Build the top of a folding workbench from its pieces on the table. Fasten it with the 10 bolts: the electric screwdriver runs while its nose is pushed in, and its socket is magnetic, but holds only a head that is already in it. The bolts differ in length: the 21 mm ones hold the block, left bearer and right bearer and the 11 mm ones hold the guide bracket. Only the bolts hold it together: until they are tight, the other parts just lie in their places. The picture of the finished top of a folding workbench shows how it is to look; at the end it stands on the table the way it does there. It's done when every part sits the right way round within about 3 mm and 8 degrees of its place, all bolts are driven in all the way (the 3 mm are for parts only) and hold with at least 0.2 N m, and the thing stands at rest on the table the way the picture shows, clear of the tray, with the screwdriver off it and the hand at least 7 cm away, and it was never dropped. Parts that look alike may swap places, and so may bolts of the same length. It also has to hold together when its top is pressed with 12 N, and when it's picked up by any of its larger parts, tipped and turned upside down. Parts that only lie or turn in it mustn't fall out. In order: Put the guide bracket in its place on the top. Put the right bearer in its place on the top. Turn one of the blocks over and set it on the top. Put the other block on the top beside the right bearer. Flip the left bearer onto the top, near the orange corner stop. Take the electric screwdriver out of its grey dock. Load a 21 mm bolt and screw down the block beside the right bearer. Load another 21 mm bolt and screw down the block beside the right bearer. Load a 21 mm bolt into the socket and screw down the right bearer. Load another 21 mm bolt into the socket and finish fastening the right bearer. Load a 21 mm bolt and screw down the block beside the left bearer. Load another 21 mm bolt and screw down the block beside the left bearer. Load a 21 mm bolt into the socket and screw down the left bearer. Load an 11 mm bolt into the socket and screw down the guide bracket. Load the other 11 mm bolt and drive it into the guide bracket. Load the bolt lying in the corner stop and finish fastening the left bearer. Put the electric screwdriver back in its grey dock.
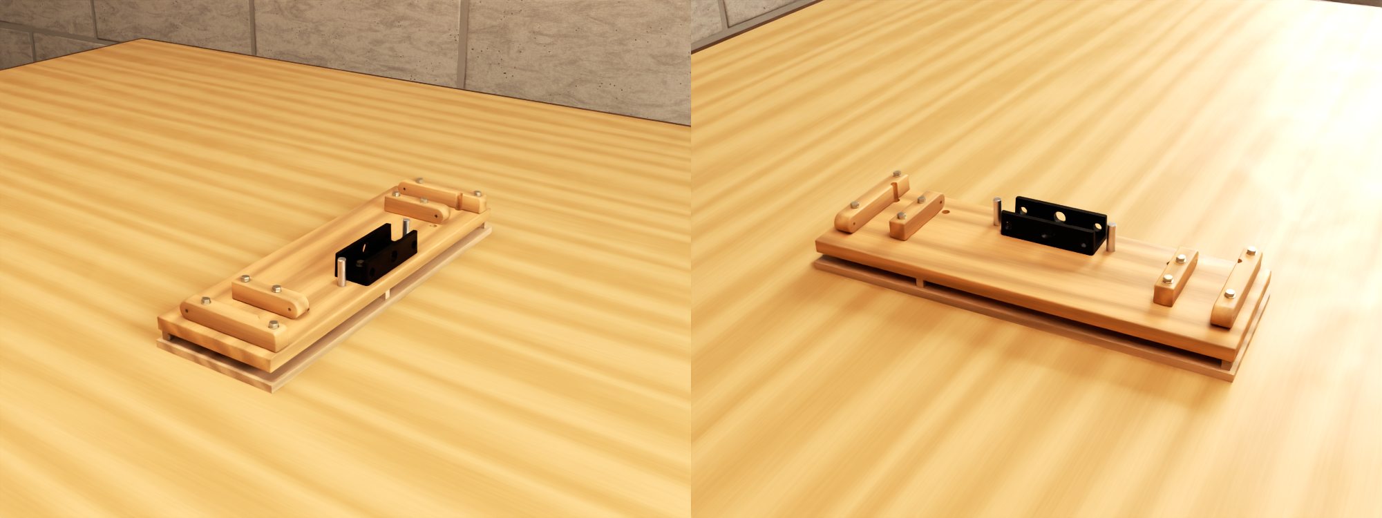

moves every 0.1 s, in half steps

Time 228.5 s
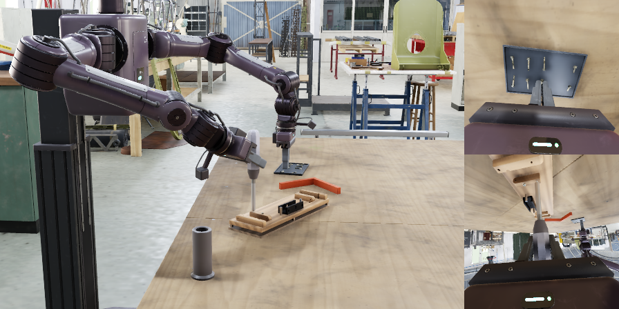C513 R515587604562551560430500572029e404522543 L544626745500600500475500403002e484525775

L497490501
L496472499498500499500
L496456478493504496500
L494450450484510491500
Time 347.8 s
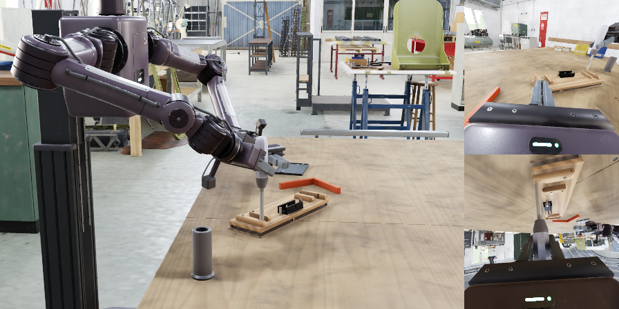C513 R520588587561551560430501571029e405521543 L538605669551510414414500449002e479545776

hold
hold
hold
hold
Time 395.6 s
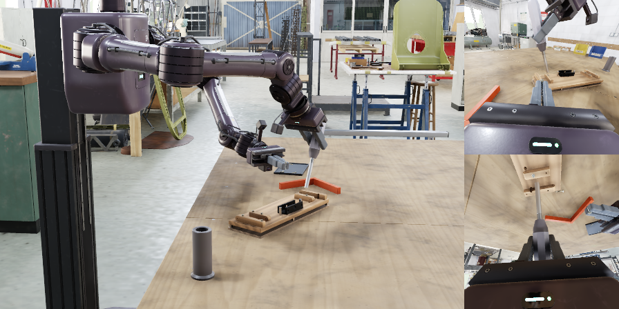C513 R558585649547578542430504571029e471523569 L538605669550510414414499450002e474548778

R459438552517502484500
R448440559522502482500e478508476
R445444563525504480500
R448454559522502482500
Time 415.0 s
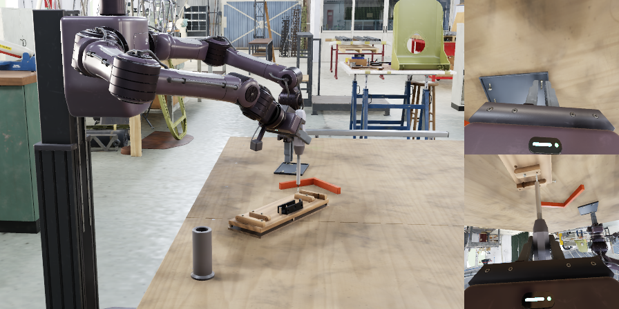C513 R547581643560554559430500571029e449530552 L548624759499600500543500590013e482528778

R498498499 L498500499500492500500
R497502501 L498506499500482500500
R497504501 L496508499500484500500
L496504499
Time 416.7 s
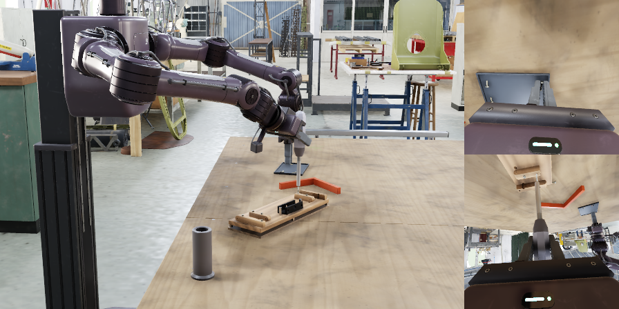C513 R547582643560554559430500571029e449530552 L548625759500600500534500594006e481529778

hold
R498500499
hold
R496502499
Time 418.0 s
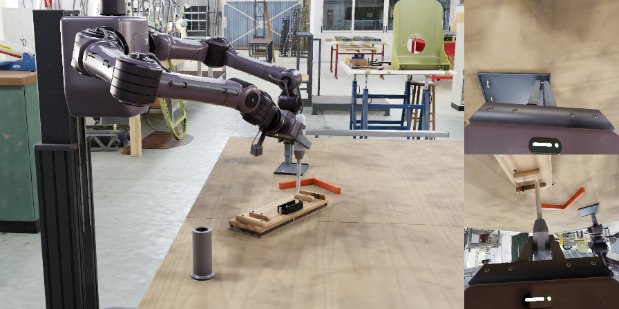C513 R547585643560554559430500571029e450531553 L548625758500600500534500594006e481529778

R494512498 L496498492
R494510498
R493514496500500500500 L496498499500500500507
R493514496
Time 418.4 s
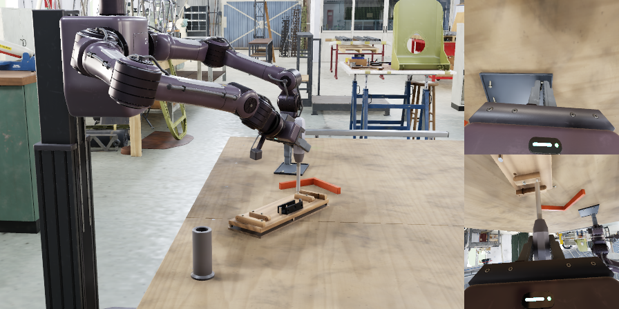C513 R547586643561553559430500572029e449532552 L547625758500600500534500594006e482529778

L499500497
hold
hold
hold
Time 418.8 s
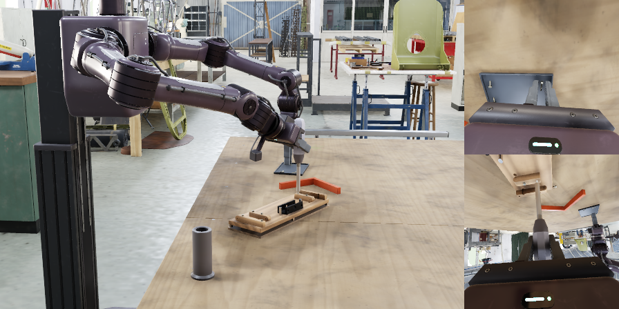C513 R547586643561552560430500572029e449532552 L547625757500600500534500594013e482529778

hold
hold
hold
hold
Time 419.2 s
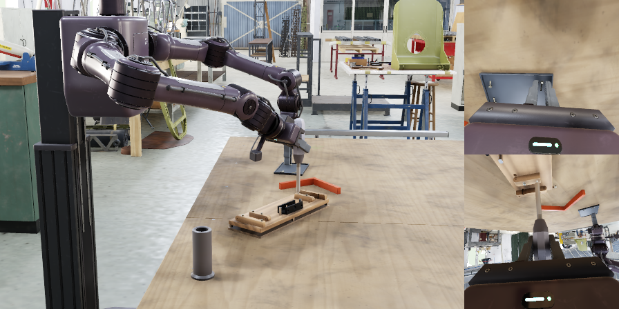C513 R547586643561552560430500571029e449532552 L547625757500600500534500594013e482529778

hold
hold
hold
hold
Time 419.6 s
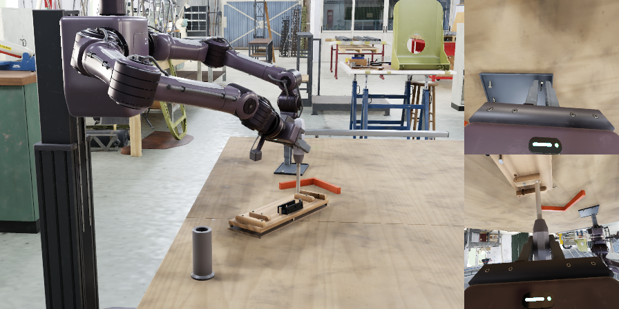C513 R547587643561552559430500571029e449532552 L547625757500600500534500594013e482529778

hold
hold
hold
hold
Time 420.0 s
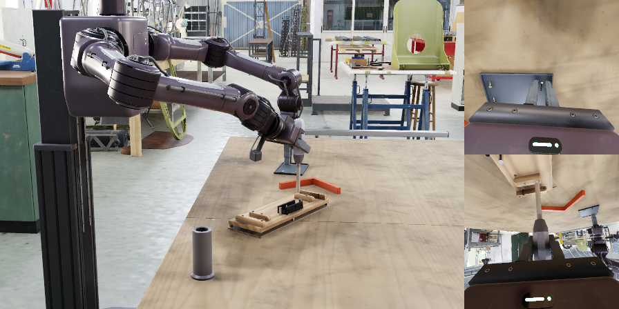C513 R547587643561552560430500571029e449532552 L547625757500600500534500594013e482529778

hold
hold
hold
hold
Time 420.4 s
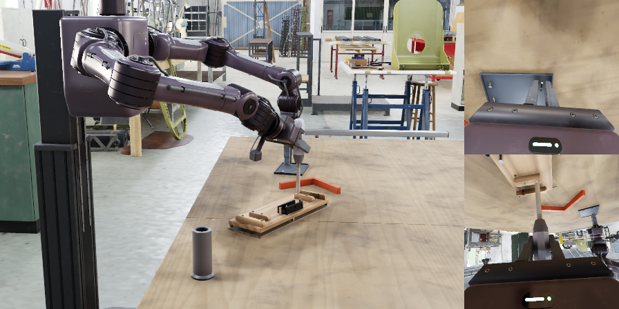C513 R547587643561552559430500571029e449532552 L547625757500600500534500594013e482529778

hold
hold
hold
hold
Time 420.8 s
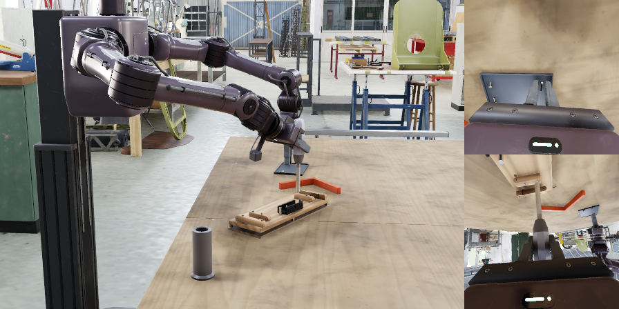C513 R547587643561553559430500572029e449532552 L547625757500600500534500594013e482529778

hold
hold
hold
hold
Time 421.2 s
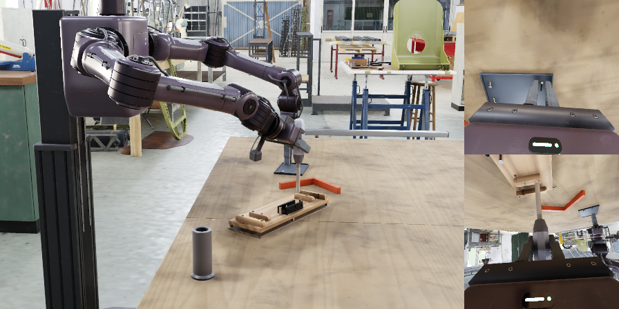C513 R547587643561552559430500571029e449532552 L547625757500600500534500594013e482529778

hold
hold
hold
hold
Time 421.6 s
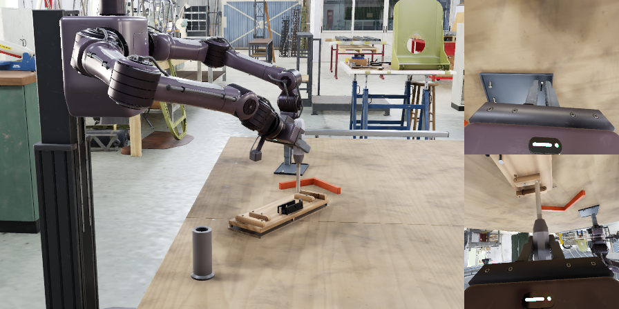C513 R547587643561552559430500572029e449532552 L547625757500600500534500594013e482529778

hold
hold
hold
hold
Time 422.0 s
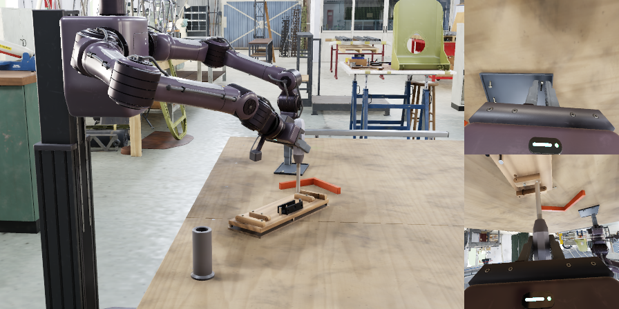C513 R547587643561552559430500572029e449532552 L547625757500600500534500594013e482529778

L500498500500498500500
L504498499500494500500
L508498496500492500500
L506500495500494500500
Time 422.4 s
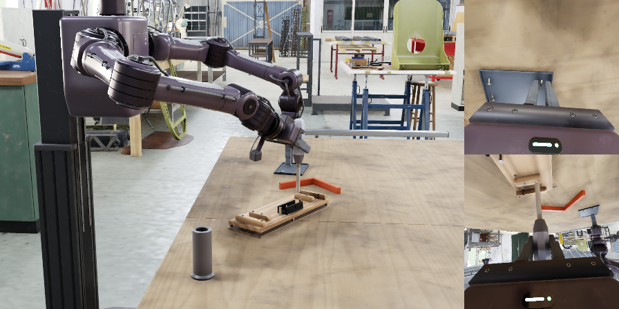C513 R547587643561552559430500572029e449532552 L549625757500600500531500595013e483530777

L503502497500496500500
R494508500 L501506498
L498506499
hold
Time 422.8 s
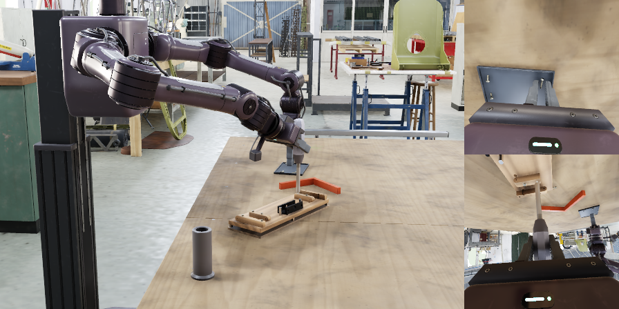C513 R547587643561552559430501572029e449532552 L549626757500600500529500596013e483530776

hold
hold
L498502499500500500494
hold
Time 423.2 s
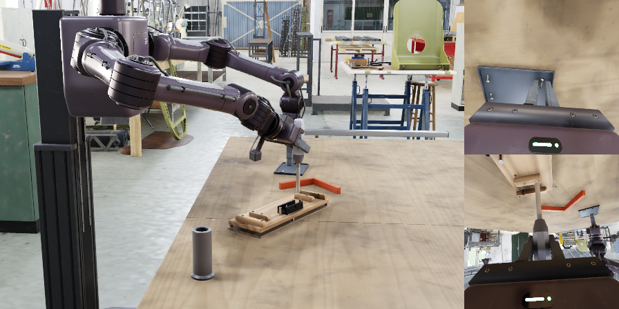C513 R547587643561553559430501572029e449532552 L549626757500600500529500596013e483530776

hold
hold
hold
hold
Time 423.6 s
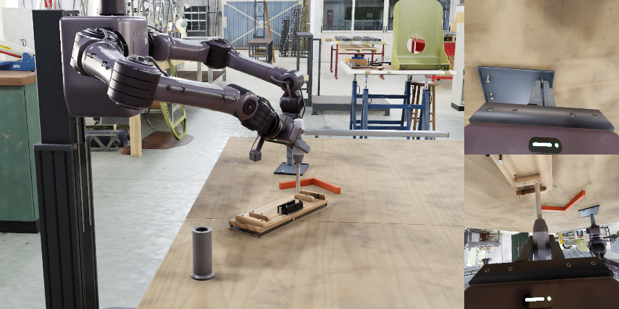C513 R547587643561552559430501572029e449532552 L549626757500600500529500596004e483530776

hold
hold
hold
hold
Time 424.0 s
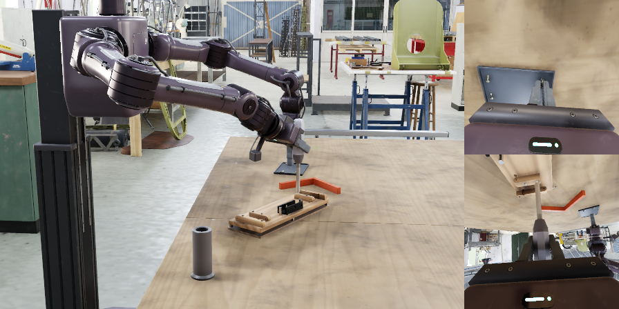C513 R547587643561552559430501572029e449532552 L549626757500600500529500596004e483530776

hold
L497502501
L495502503
R496508499 L491502503
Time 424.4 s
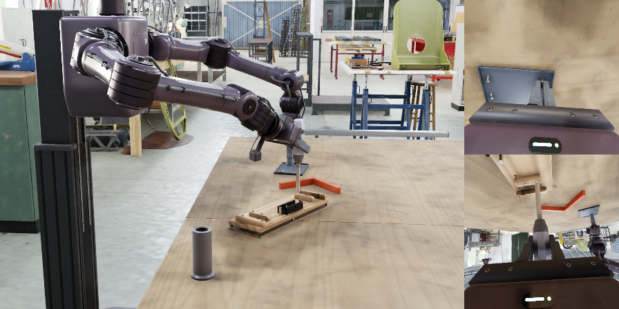C513 R547587643561552559430500572029e449532552 L549626757500600500529500596004e483530776

hold
L491502503
hold
hold
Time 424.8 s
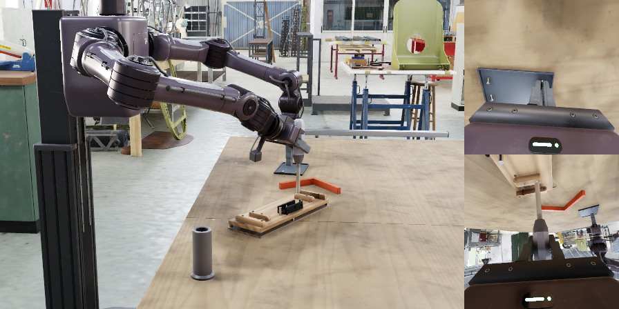C513 R547587643561552560430500571029e449532552 L548626757500600500529500596004e482530777

L496502501500500500495
hold
hold
hold
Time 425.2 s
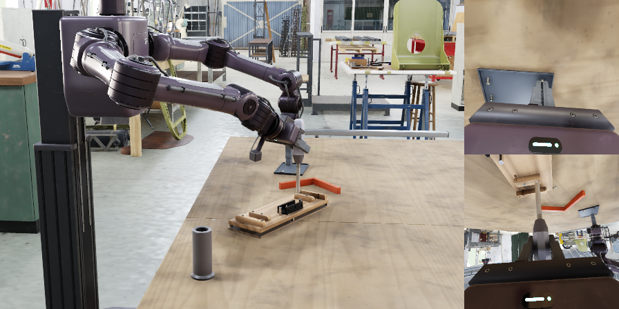C513 R547587643561552559430500571029e449532552 L548626757500600500529500596002e482530777

hold
R496508501
hold
hold
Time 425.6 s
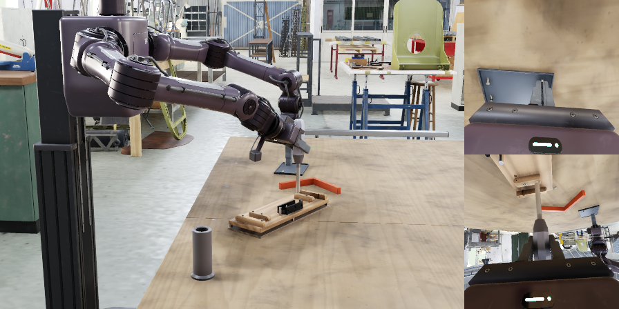C513 R547587643561553559430500572029e449532552 L548626757500600500529500596002e482530777

R496508499
hold
hold
hold
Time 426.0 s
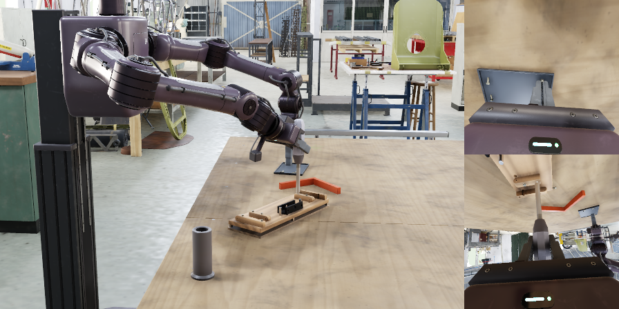C513 R547587643561552559430500571029e449532552 L548626757500600500529500596002e482530777

hold
hold
hold
hold
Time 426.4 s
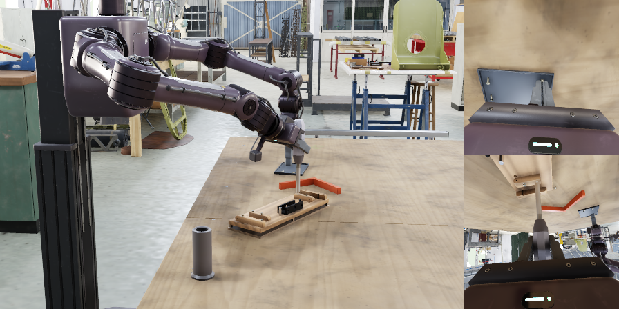C513 R547587643561552560430500571029e449532552 L548626757500600500529500596002e482530777

hold
hold
hold
hold
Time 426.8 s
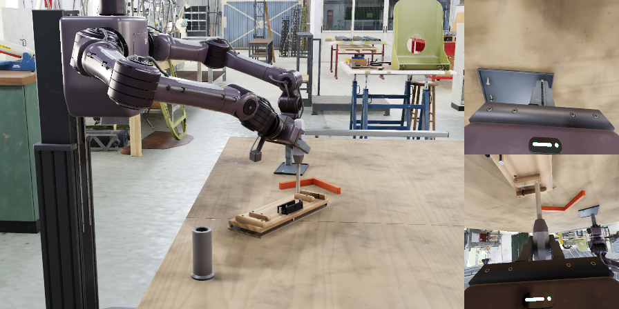C513 R547587643561552559430500571029e449532552 L548626757500600500529500596002e482530777

hold
hold
hold
hold
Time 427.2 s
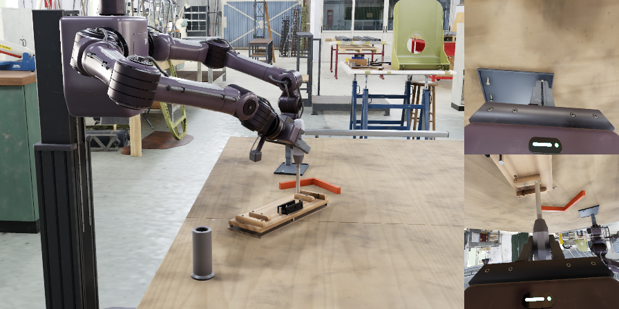C513 R547587643561552559430500572029e449532552 L548626757500600500529500596002e482530777

hold
hold
hold
hold
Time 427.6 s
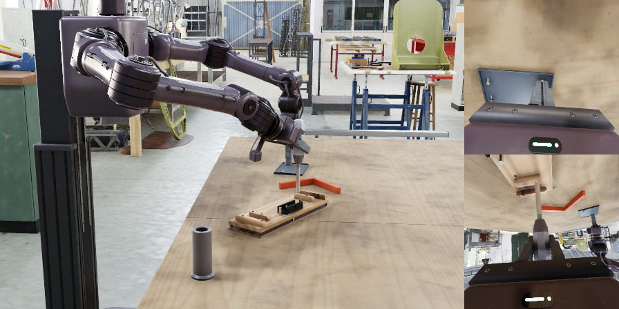C513 R547587643561552559430500572029e449532552 L548626757500600500529500596002e482530777

hold
hold
hold
hold
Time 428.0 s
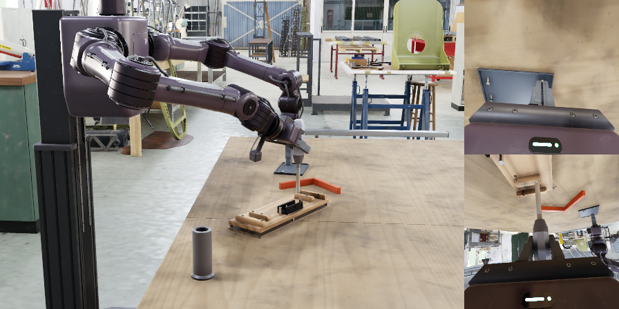C513 R547587643561552559430500572029e449532552 L548626757500600500529500596002e482530777

hold
L496488499
L497472497500502500500
L498458480497514497500
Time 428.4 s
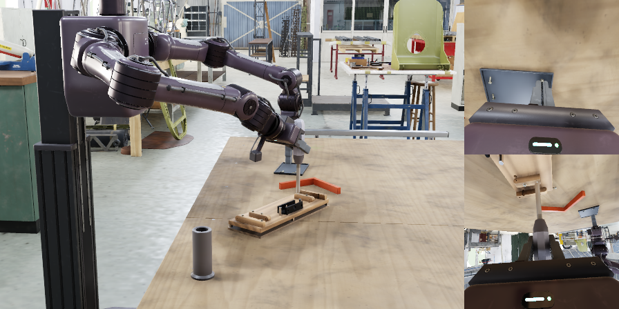C513 R547587643561553559430500571029e449532552 L548624757500600500530500596002e482529778

L493452460492528493500e492476512
L493460448486542490500
L492474443484556485500
L494482446483564480500
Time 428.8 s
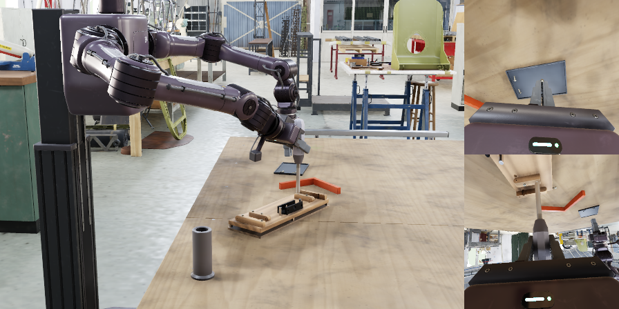C513 R547587643561552559430500571029e449532553 L547616747506599490558505581002e478525783

R496508499 L496484453484566476500
L495488455485566474500
L495490455486566471500
R496510499 L495490455489564467500
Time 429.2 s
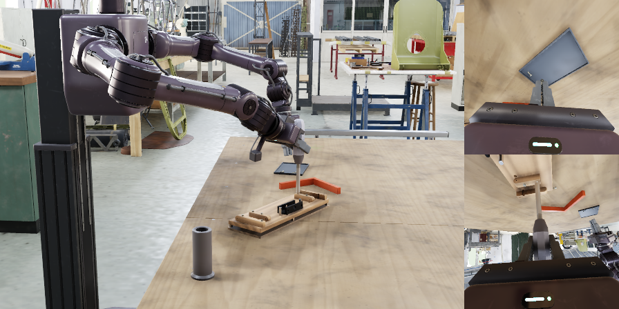C513 R547587643561553559430500572029e449532553 L546613736516595473591497541002e471525788

L493492454492562466500e478498516
Re506504502 L493494454493562462500
L495492455493560460500
L493492456496558457500
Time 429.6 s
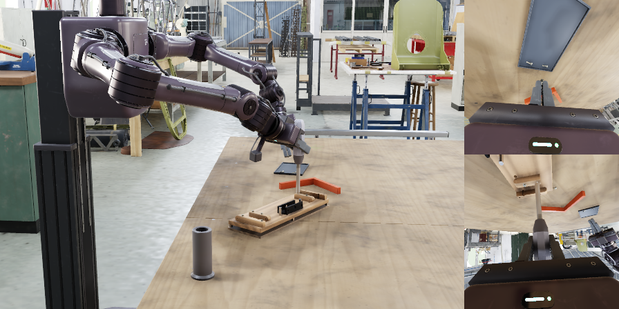C513 R547587643561553559430500571029e449532552 L545611726525587457596471496002e466525792

R498510499 L491494455497556455500
L492494458498554453500
L495494456499552449500
L495494455501550448500
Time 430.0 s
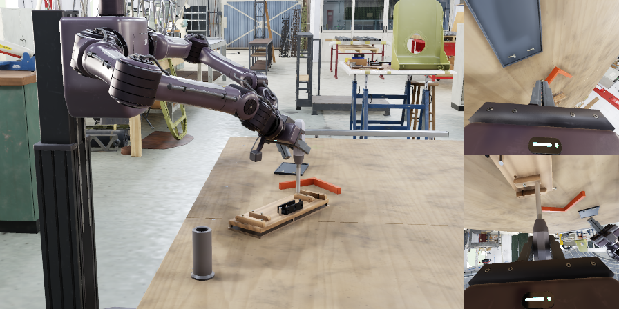C513 R547587643561553559430500571029e450532553 L543611718532577445574443465002e462527795

L495492455504548447500
R496508499 L495494456505546443500
L493494456504544440500e503508497
R496508499 L491492455506540441500
